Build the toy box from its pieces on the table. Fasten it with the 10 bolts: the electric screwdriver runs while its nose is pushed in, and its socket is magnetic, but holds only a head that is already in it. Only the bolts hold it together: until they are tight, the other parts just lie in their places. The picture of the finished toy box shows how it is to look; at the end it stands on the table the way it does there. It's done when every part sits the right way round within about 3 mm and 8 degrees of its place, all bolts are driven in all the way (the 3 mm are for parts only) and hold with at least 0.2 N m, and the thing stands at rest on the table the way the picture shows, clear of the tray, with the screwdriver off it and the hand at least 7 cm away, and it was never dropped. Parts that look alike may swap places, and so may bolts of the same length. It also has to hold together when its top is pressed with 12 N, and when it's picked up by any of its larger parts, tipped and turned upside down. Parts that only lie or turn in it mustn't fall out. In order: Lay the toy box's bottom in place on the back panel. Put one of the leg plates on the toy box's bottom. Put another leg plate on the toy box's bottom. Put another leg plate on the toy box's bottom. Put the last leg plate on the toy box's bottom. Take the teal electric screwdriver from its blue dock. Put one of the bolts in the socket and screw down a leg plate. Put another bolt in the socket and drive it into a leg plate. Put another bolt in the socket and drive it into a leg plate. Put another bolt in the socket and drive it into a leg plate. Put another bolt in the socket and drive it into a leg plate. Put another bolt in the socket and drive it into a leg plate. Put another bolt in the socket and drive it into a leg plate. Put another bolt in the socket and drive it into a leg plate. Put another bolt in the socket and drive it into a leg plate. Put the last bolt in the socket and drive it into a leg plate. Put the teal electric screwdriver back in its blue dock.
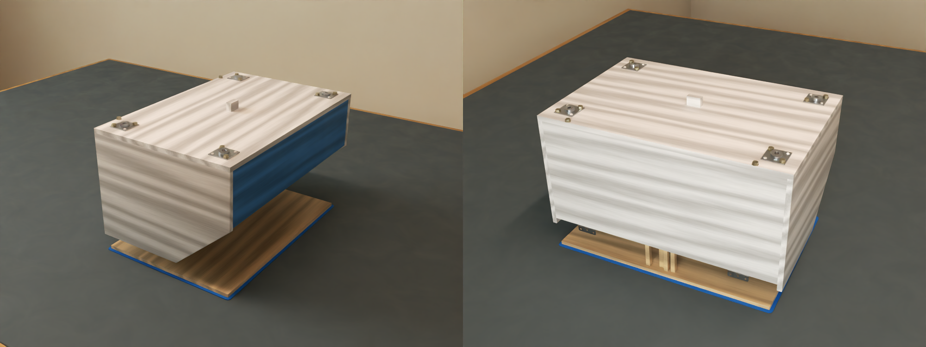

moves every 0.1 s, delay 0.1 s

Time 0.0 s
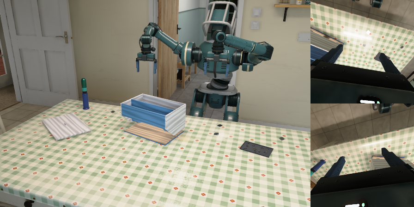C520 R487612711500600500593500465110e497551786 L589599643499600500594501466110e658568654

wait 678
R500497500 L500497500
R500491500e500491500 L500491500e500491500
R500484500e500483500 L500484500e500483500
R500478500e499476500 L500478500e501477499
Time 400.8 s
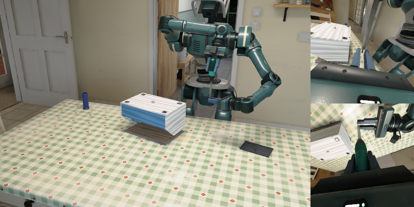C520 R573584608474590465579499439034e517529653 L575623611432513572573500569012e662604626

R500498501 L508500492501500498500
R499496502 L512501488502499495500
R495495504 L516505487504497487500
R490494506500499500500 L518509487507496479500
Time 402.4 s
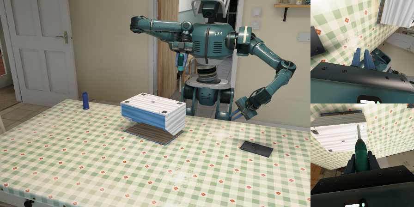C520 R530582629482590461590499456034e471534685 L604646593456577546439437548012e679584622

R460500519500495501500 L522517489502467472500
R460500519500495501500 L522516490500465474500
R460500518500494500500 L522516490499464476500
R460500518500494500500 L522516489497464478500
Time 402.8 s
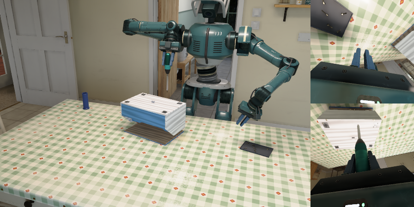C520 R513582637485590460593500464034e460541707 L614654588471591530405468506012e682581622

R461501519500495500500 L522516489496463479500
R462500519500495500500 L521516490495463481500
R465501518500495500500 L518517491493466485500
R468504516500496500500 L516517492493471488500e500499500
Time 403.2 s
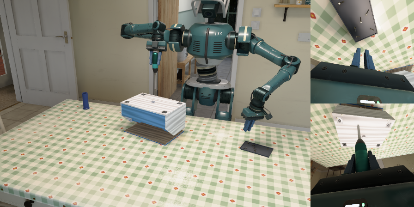C520 R496582645488590458596499472034e457549729 L624661583488598513410495456012e684580623

R474508512500496501500 L513518493494476491500
R479510510500497501500 L510520493495481493500
R484512508500498500500 L507523496496487495500
R489512506 L505523498497492497500
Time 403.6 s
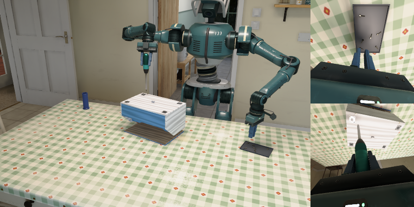C520 R485586650490590457597500477034e459554741 L629669581498600502429500429012e682582623

R494510503500499500500 L503518500499496499500
R498506501 L502512501
L500506500500500500500
R500500501
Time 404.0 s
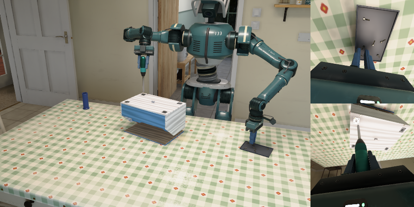C520 R483590651491590457598500478034e459555743 L630676581500600501433500426012e681585623

hold
hold
hold
hold
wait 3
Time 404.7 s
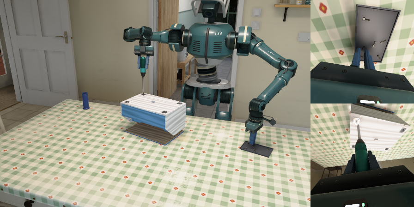C520 R483591652491590457598500478034e459555743 L630676580500600500433500426012e681585623

hold
hold
hold
hold
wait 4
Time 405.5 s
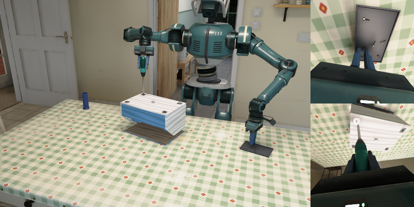C520 R483591652491590457598500478034e459555743 L630676580500600500433500426012e681585623

hold
hold
hold
hold
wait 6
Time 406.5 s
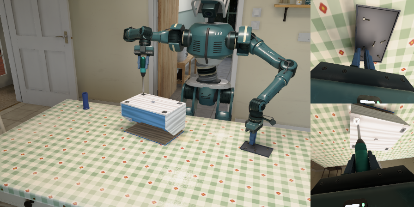C520 R483591652491590457598500478034e459555743 L630676580500600500433500426012e681585623

hold
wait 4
R501500500
R501501499
R501502499
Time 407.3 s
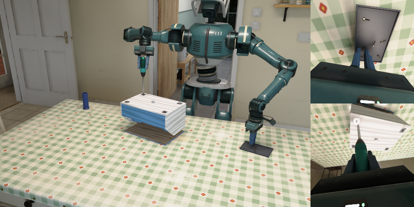C520 R483591652491590457598500478034e459555743 L630676580500600500433500426012e681585623

R501502499
R501502500
R500501501
hold
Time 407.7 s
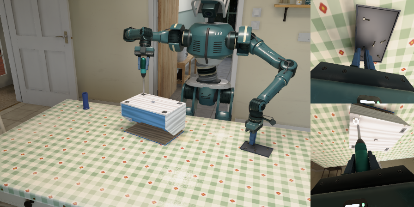C520 R483592651491590457598500478034e459555743 L630676580500600500433500426012e681585623

R500500500
R501500499
hold
R500500500
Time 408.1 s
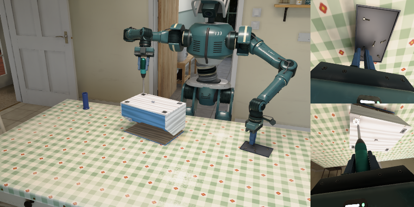C520 R483592651490590458598500478034e459555743 L630676580500600500433500426012e681585623

R500501501
R500502501
R500503500
R500504500
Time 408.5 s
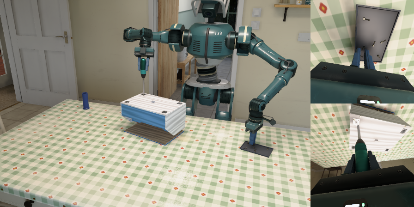C520 R483593651490590457598500478034e459555743 L630676580500600500433500426012e681585623

R501504500
R500499500
R500499500
hold
